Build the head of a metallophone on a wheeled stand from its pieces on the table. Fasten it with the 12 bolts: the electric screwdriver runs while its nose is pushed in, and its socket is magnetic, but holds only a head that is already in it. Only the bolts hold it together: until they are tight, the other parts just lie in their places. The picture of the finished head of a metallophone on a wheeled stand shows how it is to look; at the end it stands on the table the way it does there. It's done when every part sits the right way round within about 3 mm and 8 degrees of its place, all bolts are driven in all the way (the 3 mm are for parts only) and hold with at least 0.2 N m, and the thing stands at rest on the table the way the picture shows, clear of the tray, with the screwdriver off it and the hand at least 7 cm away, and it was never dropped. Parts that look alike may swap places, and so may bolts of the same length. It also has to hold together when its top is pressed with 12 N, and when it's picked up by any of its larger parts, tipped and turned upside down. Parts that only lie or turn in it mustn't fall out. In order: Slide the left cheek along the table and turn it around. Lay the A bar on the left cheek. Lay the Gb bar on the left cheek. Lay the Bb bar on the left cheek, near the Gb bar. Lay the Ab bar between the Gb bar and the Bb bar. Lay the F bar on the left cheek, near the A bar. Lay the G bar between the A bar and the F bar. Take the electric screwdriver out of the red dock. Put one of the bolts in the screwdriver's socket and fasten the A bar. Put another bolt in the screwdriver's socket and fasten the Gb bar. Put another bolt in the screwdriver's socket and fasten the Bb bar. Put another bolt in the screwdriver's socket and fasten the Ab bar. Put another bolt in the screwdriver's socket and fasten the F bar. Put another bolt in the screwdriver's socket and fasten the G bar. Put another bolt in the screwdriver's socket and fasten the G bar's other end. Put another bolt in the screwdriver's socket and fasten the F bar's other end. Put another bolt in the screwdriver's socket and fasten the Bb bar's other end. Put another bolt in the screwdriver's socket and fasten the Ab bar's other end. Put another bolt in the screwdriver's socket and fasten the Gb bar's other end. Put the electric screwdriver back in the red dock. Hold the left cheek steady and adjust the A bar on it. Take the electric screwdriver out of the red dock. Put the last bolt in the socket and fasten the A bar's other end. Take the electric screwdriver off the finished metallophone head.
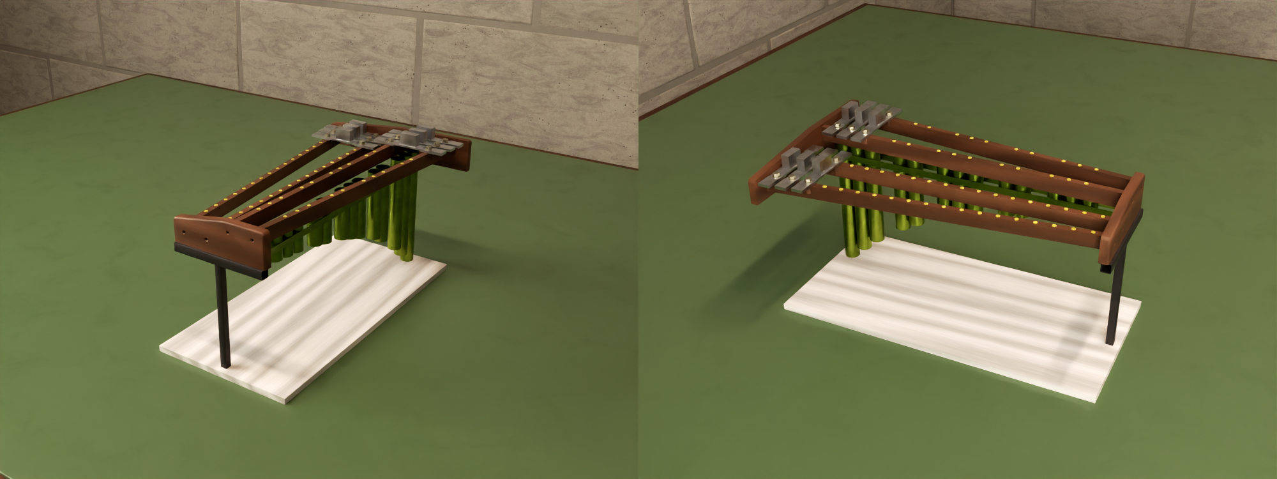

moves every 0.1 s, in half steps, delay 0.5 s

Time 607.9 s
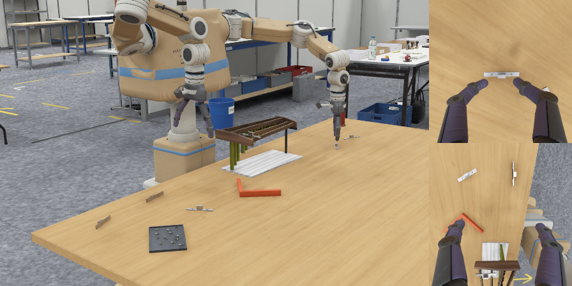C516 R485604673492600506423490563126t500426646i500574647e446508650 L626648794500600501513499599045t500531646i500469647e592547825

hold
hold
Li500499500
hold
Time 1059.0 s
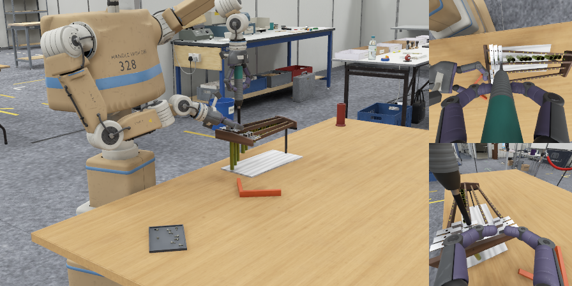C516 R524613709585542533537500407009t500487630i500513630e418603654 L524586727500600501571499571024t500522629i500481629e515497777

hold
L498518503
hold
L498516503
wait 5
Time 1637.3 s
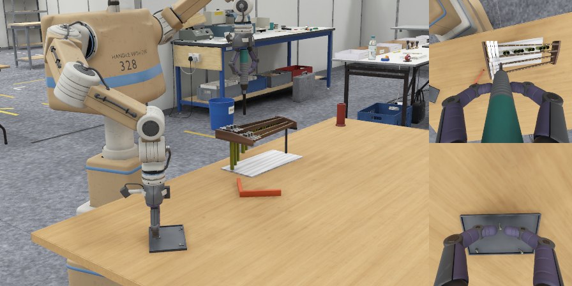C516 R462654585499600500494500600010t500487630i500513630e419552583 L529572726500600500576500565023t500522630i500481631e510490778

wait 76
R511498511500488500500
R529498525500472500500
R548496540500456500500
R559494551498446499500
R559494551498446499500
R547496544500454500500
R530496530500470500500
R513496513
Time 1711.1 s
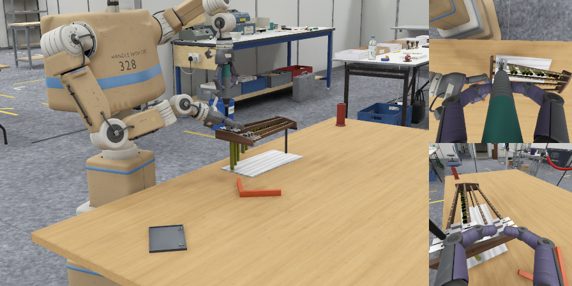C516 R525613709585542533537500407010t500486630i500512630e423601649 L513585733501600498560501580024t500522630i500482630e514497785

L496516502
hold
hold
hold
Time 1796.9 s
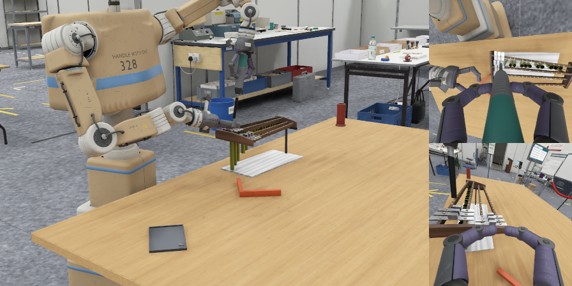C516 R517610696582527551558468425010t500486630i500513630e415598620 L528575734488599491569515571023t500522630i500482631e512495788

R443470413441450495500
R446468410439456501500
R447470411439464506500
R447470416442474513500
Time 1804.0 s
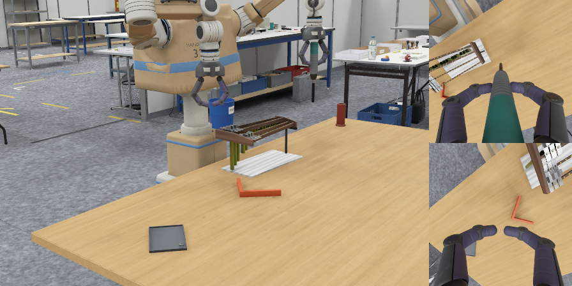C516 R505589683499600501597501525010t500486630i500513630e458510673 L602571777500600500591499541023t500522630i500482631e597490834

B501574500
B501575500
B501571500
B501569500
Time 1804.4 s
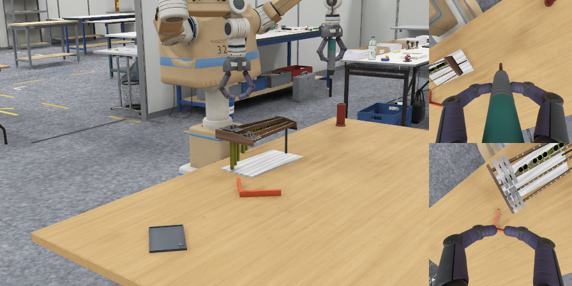C516 R526589708499600501597501525010t500486630i500513630e480510698 L624571802501600500591499541023t500522630i500482631e619490859

B501565500
B501565500
B501560500
B501556500
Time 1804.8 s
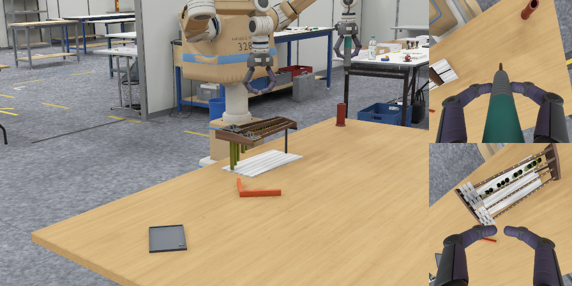C516 R547589731499600501597501525010t500486630i500513630e500510721 L645571825501600500591499541023t500522630i500482631e639490882

B501554500
B500550500
B500544500
B501540500
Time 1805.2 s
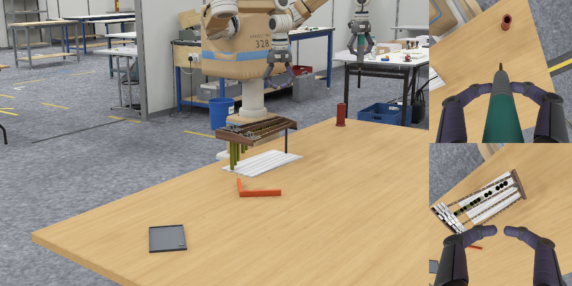C516 R568588754499600501597501525010t500486630i500513630e518510741 L665571849500600500591500541023t500522630i500482631e657490902

B501535500
B500531500
B500526500
B500522500
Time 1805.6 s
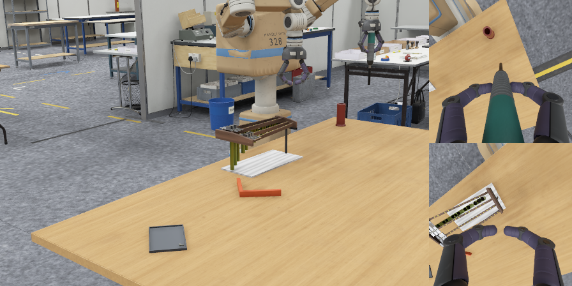C516 R580589769499600501597501525010t500486630i500513630e532510757 L678571863500600500591500541023t500522630i500482631e671490919

B500516500
B500511500
hold
hold
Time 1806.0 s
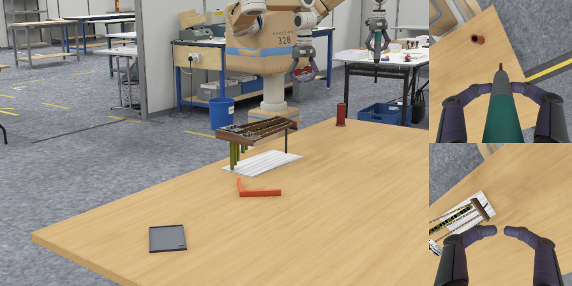C516 R590589780499600501597501525010t500486630i500513630e540510767 L688571875500600500591500541023t500522630i500482631e679490929

hold
hold
hold
hold
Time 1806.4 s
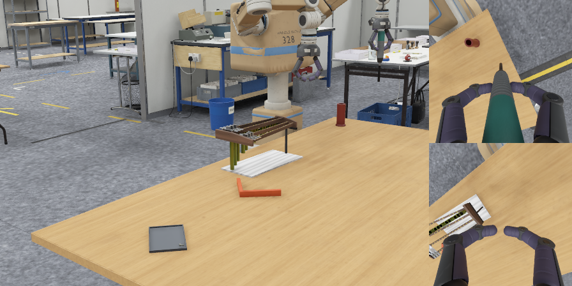C516 R594588784499600500597501525010t500486630i500513630e544510771 L691571879500600500591500541023t500522630i500482631e683490932

hold
hold
hold
hold
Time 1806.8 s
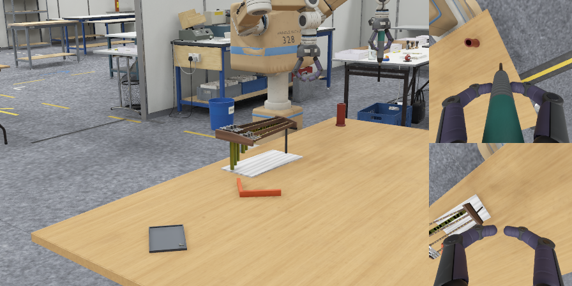C516 R593589784499600501597501525010t500486630i500513630e544510771 L691571878501600500591499541023t500522630i500482631e683490932

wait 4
L496496502
L478506503
L451518505
L428530508
L414538507
L408540505
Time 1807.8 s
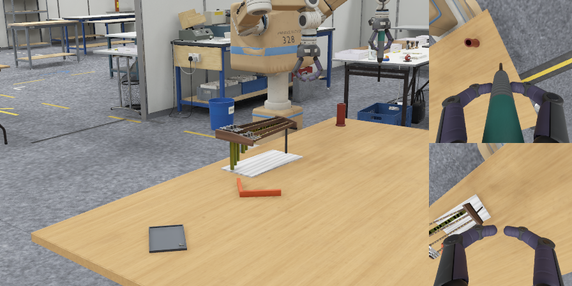C516 R593589784499600501597501525010t500486630i500513630e544510771 L691571878500600500591499541023t500522630i500482631e683490932

L406538501
L409538500e491510453
L412538503
L426532504
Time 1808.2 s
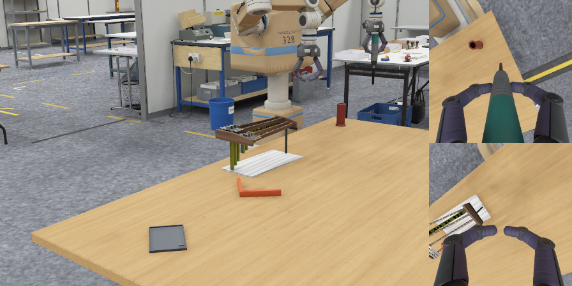C516 R593589784499600501597501525010t500486630i500513630e544510771 L677578879501600500591499541023t500522630i500482631e684492931

L446526504
L469516504
L489504504
hold
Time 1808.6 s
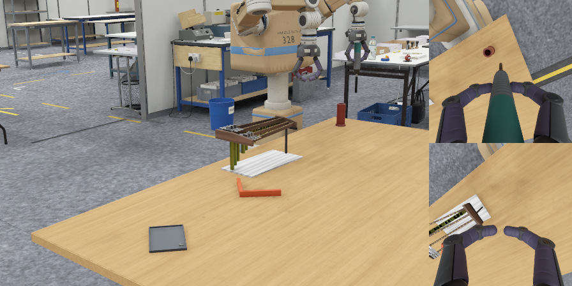C516 R593589784499600501597501525010t500486630i500513630e544510771 L660586878501600500591499541023t500522630i500482631e683495922

hold
hold
hold
hold
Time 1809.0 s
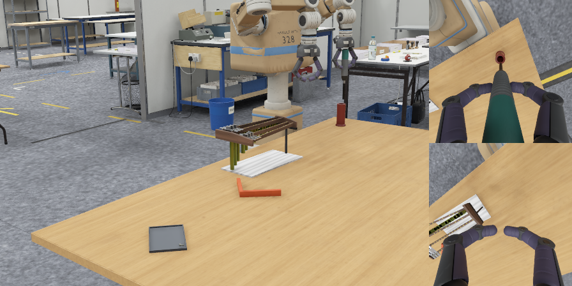C516 R593589784499600501597501525010t500486630i500513630e544510771 L651591879501600500591499541023t500522630i500482631e681497916

hold
hold
hold
hold
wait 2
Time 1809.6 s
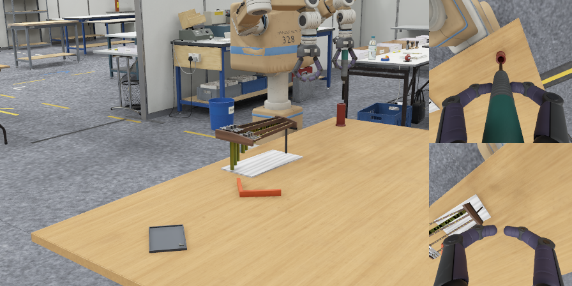C516 R593589784499600501597501525010t500486630i500513630e544510771 L651591879500600500591500541023t500522630i500482630e681497916

hold
hold
hold
hold
hold
Li500521486
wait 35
L497514510
L494540518
L494566518
L497580510
L499576504e509558469
L499562504
L499540504
L499526504i500521487
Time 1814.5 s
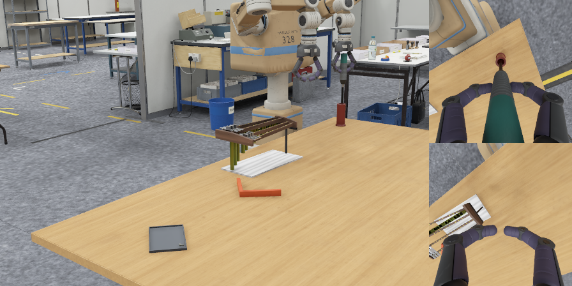C516 R593589784499600501597501525010t500486630i500513630e544510771 L650602881500600500591500541023t500522630i500482630e683503913

L499518502
L498518503
L499518502
L499518502
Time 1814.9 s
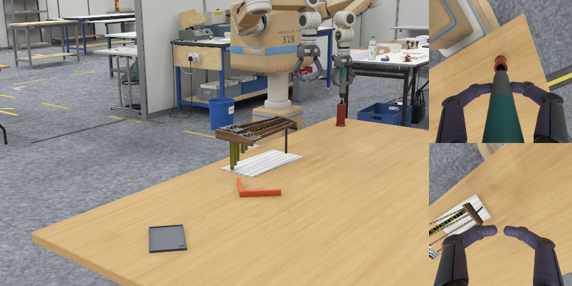C516 R593589784499600501597501525010t500486630i500513630e544510771 L650614881500600501591500541023t500522630i500482630e685513908

L499512502
hold
hold
hold
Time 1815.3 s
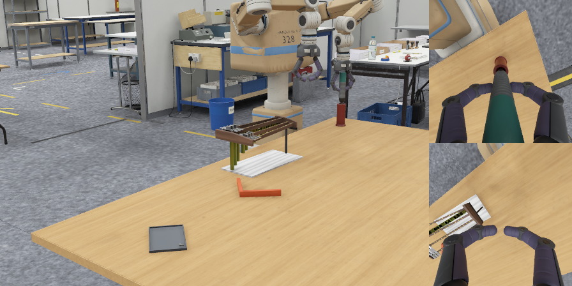C516 R593589784499600501597501525010t500486630i500513630e544510771 L650618881500600500591500541023t500522630i500482630e685517907

hold
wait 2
L500498503
L500500503
L500502503
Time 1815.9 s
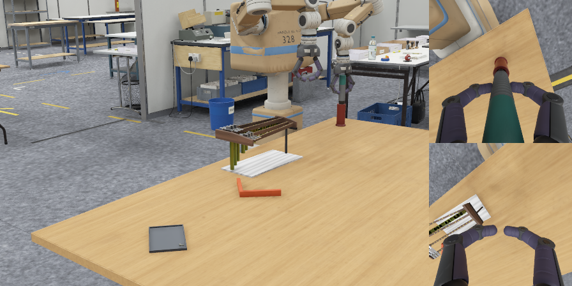C516 R593589784499600501597501525010t500486630i500513630e544510771 L650620881500600500591500541023t500522630i500482630e685519906

L499502502
L499502502
L499502502
L499494502
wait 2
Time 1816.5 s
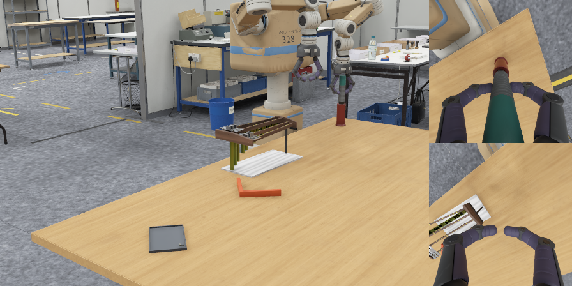C516 R593589784499600501597501525010t500486630i500513630e544510771 L649621881500600500591500541023t500522630i500482630e685520906

hold
hold
hold
hold
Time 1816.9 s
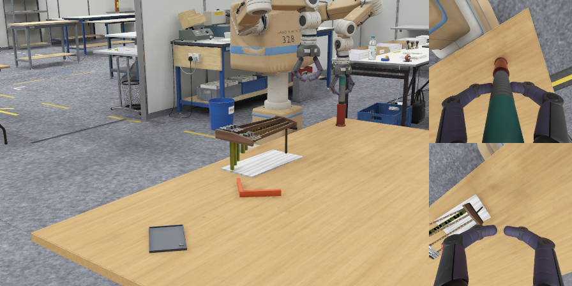C516 R593589784499600501597501525010t500486630i500513630e544510771 L649621881500600500591500541023t500522630i500482630e685520906

Lt500487494i500520488
L500498503t500494497i500511495
L500498503498500499500t500501500i500501500
Lt500502500i500498500
Lt500504500i500496500
L500484503t500510499i500487499
L500460503t500512501i500486499
L499436502t500506500i500490500
L496418502i500496500
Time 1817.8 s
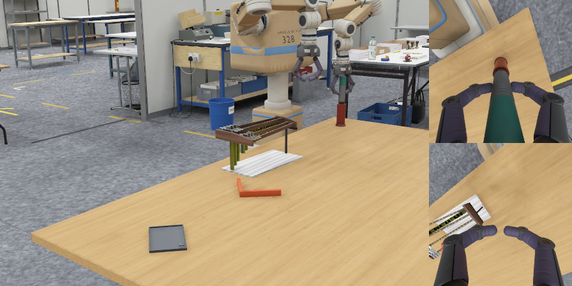C516 R593589784499600501597501525010t500486630i500513630e544510771 L650621881501600500591499541027t500524631i500480631e685520906

L498412503t500498499
L498416503502500501500
L498430503e490448530
L498444503
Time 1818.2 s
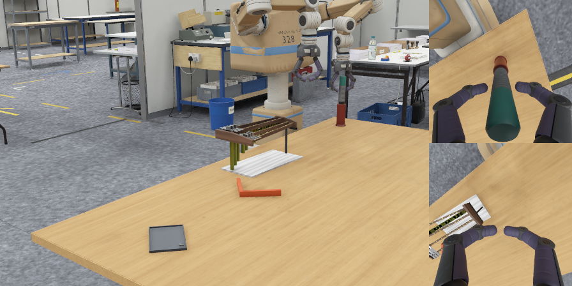C516 R593589784499600501597501525010t500486630i500513630e544510771 L650614881501600499591499541050t500535631i500468630e685514908

L500460503
hold
hold
hold
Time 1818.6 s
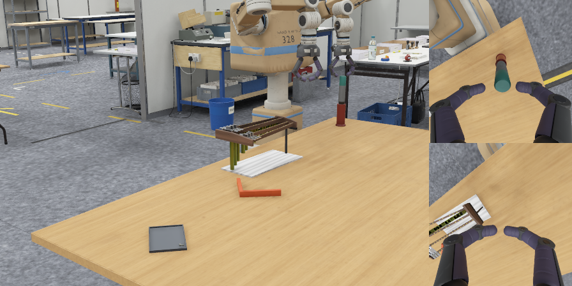C516 R593589784499600501597501525010t500486630i500513630e544510771 L649597881501600500591500541049t500533630i500467631e683501914

hold
hold
hold
hold
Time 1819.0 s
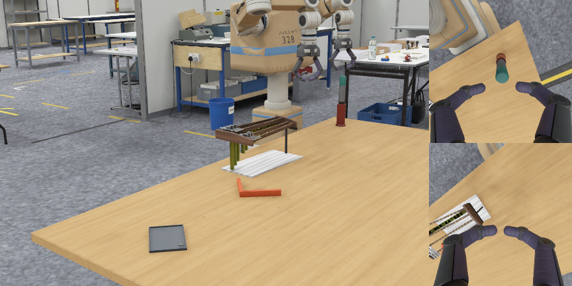C516 R593589784499600501597501525010t500486630i500513630e544510771 L649592881500600500591500541049t500533630i500467631e682498917

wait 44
L499492502
L500484503
L500480503
hold
hold
hold
hold
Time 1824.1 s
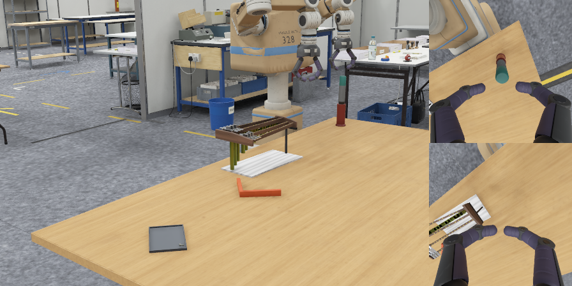C516 R593589784499600501597501525010t500486630i500513630e544510771 L649591881500600500591500541049t500533630i500467631e682497917

hold
hold
B500498500
B500493500
B500485500
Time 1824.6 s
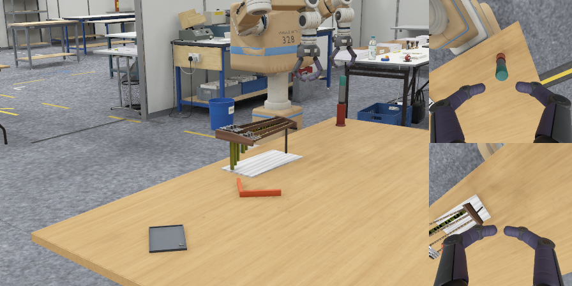C516 R593589784499600501597501525010t500486630i500513630e544510771 L649590881500600500591500541049t500533630i500467631e682496918

B500477501
B500469501
B500462500
B500456500
B500450501
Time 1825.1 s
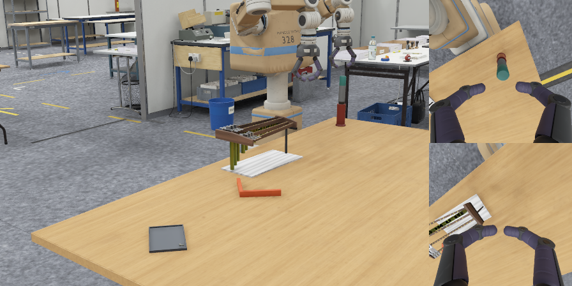C516 R592588782499600500597501525010t500486630i500513630e542510769 L648590879500600500591500541049t500533630i500467631e680496916

B500443501
B500440501
B500435501
B500432501
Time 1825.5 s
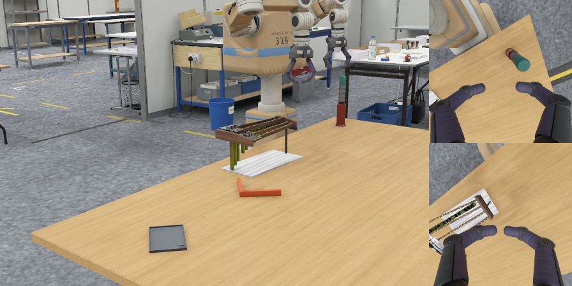C516 R580588768499600501597501525010t500486630i500513630e532510757 L636590865500600500591500542049t500533630i500467631e670496904

B500429501
B500428501
B499428501
B499428501
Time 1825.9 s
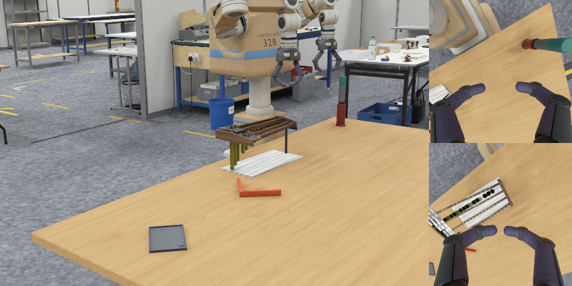C516 R566589751499600501597501525010t500486630i500513630e516510738 L622590849500600500591500542049t500533630i500467631e654496885

B500431501
B500432501
B500433501
B500438501
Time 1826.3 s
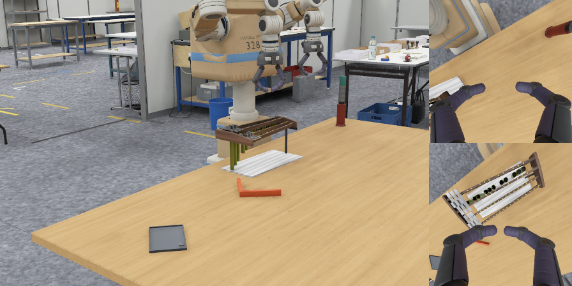C516 R546589727499600501597501526010t500486630i500513630e497510714 L602590825500600500591500542049t500533630i500467631e634496862

B500444501
B500448501
B500455501
B500461501
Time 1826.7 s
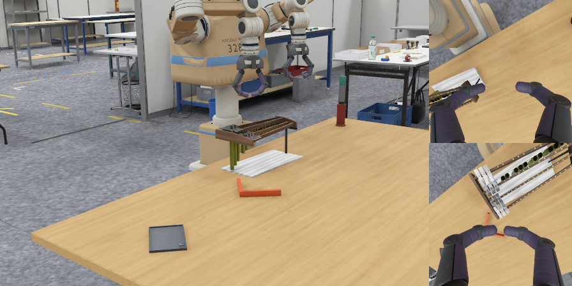C516 R526589703499600501597500526010t500486630i500513630e479510692 L581590801501600500591499542049t500533630i500467631e615496841

B500468500
B500475500
B500482500
B500491500
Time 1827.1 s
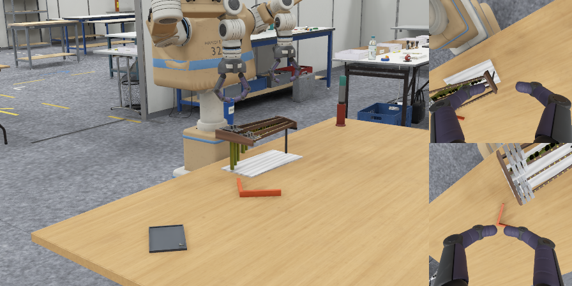C516 R514589688499600501596501526010t500486630i500513630e465510675 L569590787501600500590499543049t500533630i500467631e601496824

hold
hold
hold
hold
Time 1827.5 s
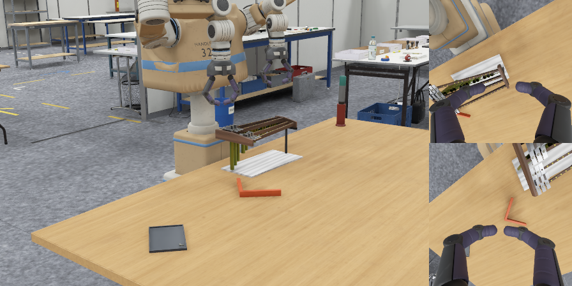C516 R507589679499600501597500526010t500486630i500513630e458510666 L562590778501600500590499543049t500533630i500467631e594496816

hold
hold
hold
hold
